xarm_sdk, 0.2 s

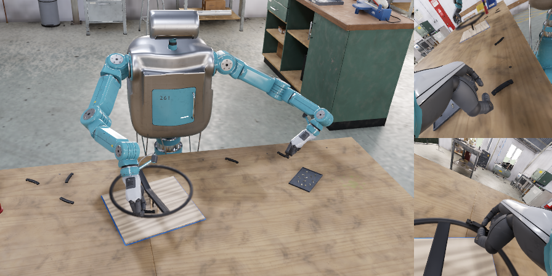R 741 -212 100, 14 26 -96, 96 -28 7, 0, tips 18 36 106, 18 58 107, 6 45 66. L 383 505 29, -23 -12 -97, -49 87 1, 12, tips 17 -28 106, 18 -66 107, 6 -44 74. Base. Camera 1862 -316 1093, -82 23 -52, 24 97 5
right.set_servo_cartesian([740.7, -211.7, 99.8, 176.1, -16.7, 74.9])
right.set_gripper_position(3)
right.move_thumb(18.4, 35.9, 105.6)
right.move_index(18.4, 58.0, 106.9)
right.move_middle(6.3, 44.6, 65.6)
left.set_servo_cartesian([382.8, 505.3, 28.7, 179.6, -14.9, -150.4])
left.set_gripper_position(102)
left.move_thumb(17.2, -28.1, 106.1)
left.move_index(17.6, -65.7, 107.4)
left.move_middle(6.2, -43.6, 73.8)
base.move(0.0, 0.0, 0.0)

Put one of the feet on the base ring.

right.set_servo_cartesian([740.8, -211.8, 94.8, 175.4, -16.6, 75.4])
right.set_gripper_position(0)
right.move_thumb(18.9, 38.0, 104.4)
right.move_index(18.4, 54.9, 105.1)
right.move_middle(6.3, 44.6, 65.8)
left.set_servo_cartesian([383.0, 505.2, 28.7, 179.7, -14.9, -150.4])
left.set_gripper_position(103)
left.move_thumb(17.1, -28.0, 106.1)
left.move_index(17.6, -65.6, 107.3)
left.move_middle(6.2, -43.7, 74.1)
